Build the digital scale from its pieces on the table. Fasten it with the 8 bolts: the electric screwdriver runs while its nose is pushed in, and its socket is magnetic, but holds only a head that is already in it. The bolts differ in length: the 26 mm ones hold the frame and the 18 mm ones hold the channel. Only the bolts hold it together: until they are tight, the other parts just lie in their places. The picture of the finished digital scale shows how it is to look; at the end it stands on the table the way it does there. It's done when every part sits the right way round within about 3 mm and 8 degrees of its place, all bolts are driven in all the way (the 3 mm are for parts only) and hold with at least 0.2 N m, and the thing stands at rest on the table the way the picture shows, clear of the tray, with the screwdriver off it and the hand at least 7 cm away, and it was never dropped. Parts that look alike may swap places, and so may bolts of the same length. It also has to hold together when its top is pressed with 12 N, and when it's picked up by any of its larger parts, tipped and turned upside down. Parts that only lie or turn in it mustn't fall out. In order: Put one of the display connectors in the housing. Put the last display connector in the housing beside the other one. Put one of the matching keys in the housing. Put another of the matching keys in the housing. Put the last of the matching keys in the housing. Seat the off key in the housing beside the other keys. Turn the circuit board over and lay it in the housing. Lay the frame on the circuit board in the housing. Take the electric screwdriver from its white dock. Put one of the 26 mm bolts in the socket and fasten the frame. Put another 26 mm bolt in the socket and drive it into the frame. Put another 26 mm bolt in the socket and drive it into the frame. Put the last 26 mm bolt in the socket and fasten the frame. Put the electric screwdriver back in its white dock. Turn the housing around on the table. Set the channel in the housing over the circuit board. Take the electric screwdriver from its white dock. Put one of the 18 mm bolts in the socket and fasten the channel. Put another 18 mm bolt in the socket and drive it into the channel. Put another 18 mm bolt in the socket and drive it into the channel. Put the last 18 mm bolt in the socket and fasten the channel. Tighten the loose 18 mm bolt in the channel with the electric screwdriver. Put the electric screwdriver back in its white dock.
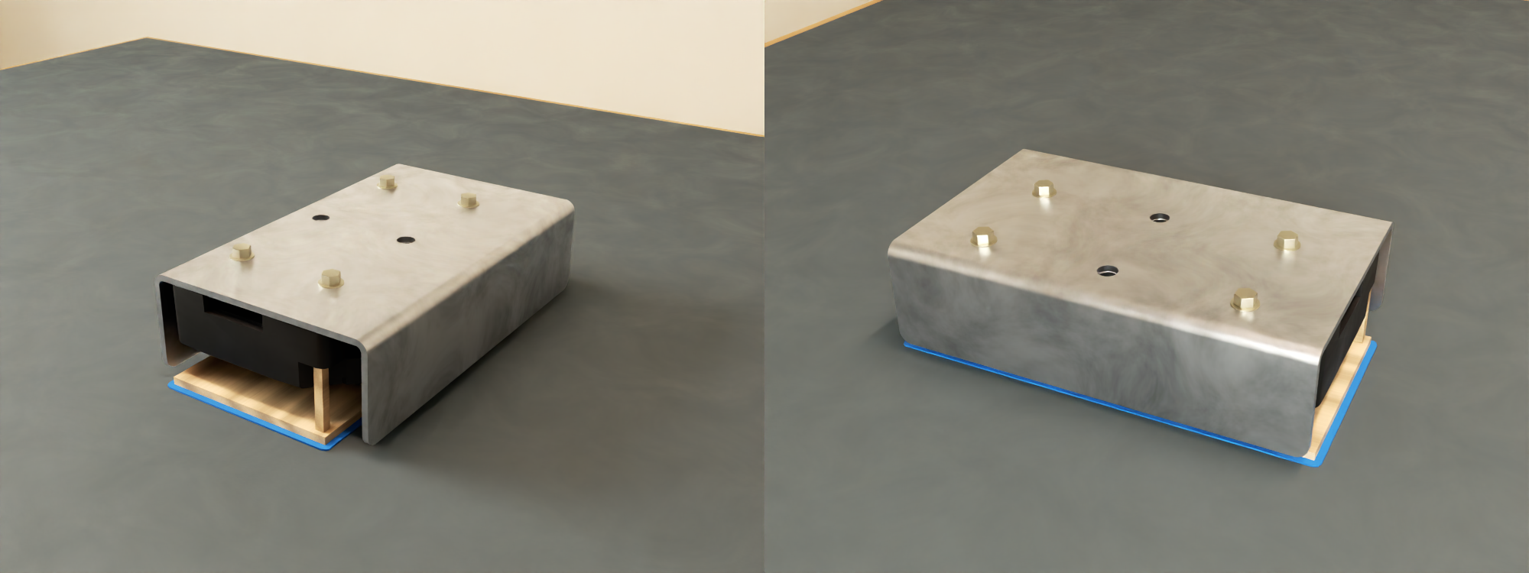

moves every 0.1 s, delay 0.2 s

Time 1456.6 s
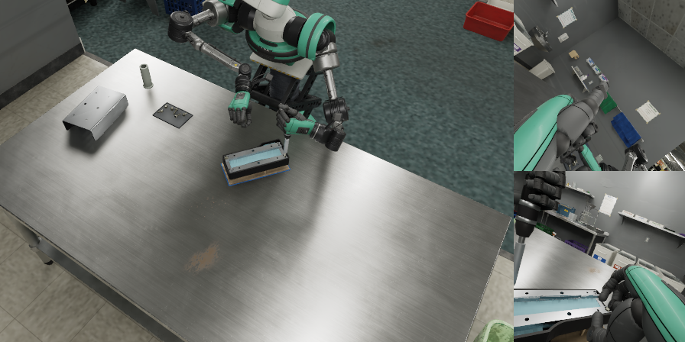C551 R492803552514583445469451418007t517531607i518563608m506544574r490540566l478539559e426756648 L523761539448479583582515555000t566405579i522458573m505460572r489463570l471458572e582814587

L500500500
L500500499
L500500498
L501500498
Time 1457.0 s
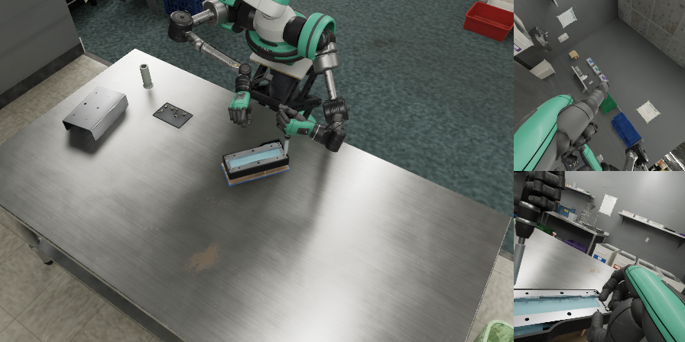C551 R492803553514583445469451419007t517531607i518563608m506544574r490540566l478539559e426756648 L523762539448479583582515555000t566405579i522458573m505460572r489463570l471458572e582814587

L501499498
L501498499i500500497
hold
L500499501497500499500
